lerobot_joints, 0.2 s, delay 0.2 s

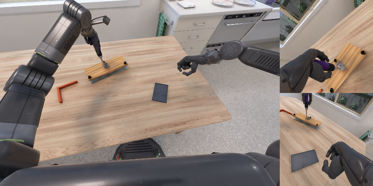R joints 112 71 -116 104 113 -41 -2, 482 -270 154, -13 28 -95, 87 49 2, 2, tips 17 35 106, 18 59 107, 6 43 74, -10 40 66, -22 39 60. L joints 81 26 -53 71 41 -91 41, 660 220 205, -9 5 -100, -97 -21 7, 32, tips 15 -24 124, 24 -71 126, 6 -71 125, -10 -41 66, -21 -39 60. Torso joints 242. Base. Head -3 53. Camera 109 -6 555, 53 -3 -85, -6 -100 0
{"right_j1.pos": 112.4, "right_j2.pos": 70.6, "right_j3.pos": -115.8, "right_j4.pos": 103.9, "right_j5.pos": 112.5, "right_j6.pos": -41.1, "right_j7.pos": -1.6, "right_grip.pos": 2, "right_thumb_x.pos": 17.5, "right_thumb_y.pos": 34.5, "right_thumb_z.pos": 106.4, "right_index_x.pos": 18.3, "right_index_y.pos": 59.0, "right_index_z.pos": 107.4, "right_middle_x.pos": 6.1, "right_middle_y.pos": 43.3, "right_middle_z.pos": 74.3, "right_ring_x.pos": -9.6, "right_ring_y.pos": 40.4, "right_ring_z.pos": 66.4, "right_little_x.pos": -21.6, "right_little_y.pos": 39.4, "right_little_z.pos": 59.9, "left_j1.pos": 81.1, "left_j2.pos": 26.3, "left_j3.pos": -53.5, "left_j4.pos": 70.7, "left_j5.pos": 41.0, "left_j6.pos": -91.2, "left_j7.pos": 40.7, "left_grip.pos": 33, "left_thumb_x.pos": 14.6, "left_thumb_y.pos": -24.3, "left_thumb_z.pos": 123.9, "left_index_x.pos": 23.9, "left_index_y.pos": -71.0, "left_index_z.pos": 125.6, "left_middle_x.pos": 6.2, "left_middle_y.pos": -70.6, "left_middle_z.pos": 125.0, "left_ring_x.pos": -10.2, "left_ring_y.pos": -40.9, "left_ring_z.pos": 65.6, "left_little_x.pos": -21.5, "left_little_y.pos": -39.1, "left_little_z.pos": 59.7, "t1.pos": 241.6, "forward.pos": 0.0, "left.pos": 0.0, "turn_left.pos": 0.0, "pan.pos": -3.4, "tilt.pos": 52.8}

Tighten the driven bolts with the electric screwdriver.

{"right_j1.pos": 112.4, "right_j2.pos": 70.6, "right_j3.pos": -115.8, "right_j4.pos": 103.9, "right_j5.pos": 112.4, "right_j6.pos": -41.1, "right_j7.pos": -1.5, "right_grip.pos": 1, "right_thumb_x.pos": 17.5, "right_thumb_y.pos": 34.6, "right_thumb_z.pos": 106.4, "right_index_x.pos": 18.1, "right_index_y.pos": 59.1, "right_index_z.pos": 107.3, "right_middle_x.pos": 6.1, "right_middle_y.pos": 43.2, "right_middle_z.pos": 74.3, "right_ring_x.pos": -9.7, "right_ring_y.pos": 40.2, "right_ring_z.pos": 65.7, "right_little_x.pos": -21.5, "right_little_y.pos": 39.4, "right_little_z.pos": 59.5, "left_j1.pos": 80.8, "left_j2.pos": 26.2, "left_j3.pos": -53.4, "left_j4.pos": 70.1, "left_j5.pos": 41.2, "left_j6.pos": -91.0, "left_j7.pos": 40.5, "left_grip.pos": 34, "left_thumb_x.pos": 14.3, "left_thumb_y.pos": -23.0, "left_thumb_z.pos": 124.0, "left_index_x.pos": 23.9, "left_index_y.pos": -70.9, "left_index_z.pos": 125.6, "left_middle_x.pos": 6.2, "left_middle_y.pos": -71.5, "left_middle_z.pos": 125.1, "left_ring_x.pos": -9.2, "left_ring_y.pos": -39.9, "left_ring_z.pos": 66.6, "left_little_x.pos": -20.9, "left_little_y.pos": -39.3, "left_little_z.pos": 59.2, "t1.pos": 241.6, "forward.pos": 0.0, "left.pos": 0.0, "turn_left.pos": 0.0, "pan.pos": -3.4, "tilt.pos": 52.9}
